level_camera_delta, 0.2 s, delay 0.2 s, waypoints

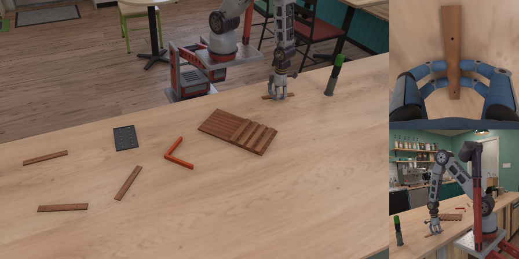R 414 932 1317, 0 100 0, 18 0 -98, 20, tips 18 -19 129, 18 17 130, -18 17 130, -18 -18 130. Base. Camera 928, 0 66 75, 100 0 0

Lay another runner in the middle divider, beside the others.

R500498500500500500485t500512493i500480488m500480488r500520489 B500501500
